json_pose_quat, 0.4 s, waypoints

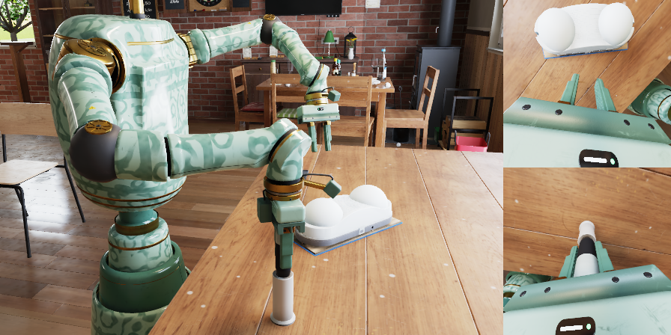R 500 -349 136, 0 0 -100, 40 -91 0, 30. L 517 165 197, 15 -30 -94, -89 -46 0, 31. Base. Camera 621 -1030 542, -24 92 -32, 97 25 -2
{"right": {"position": [0.500, -0.349, 0.136], "rotation": [0.001, 0.978, 0.207, -0.002], "gripper": 0.030}, "left": {"position": [0.517, 0.165, 0.197], "rotation": [0.090, 0.843, -0.510, 0.145], "gripper": 0.031}, "base": [0.000, 0.000, 0.000]}

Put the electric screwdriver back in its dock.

{"right": {"position": [0.501, -0.349, 0.137], "gripper": 0.050}}
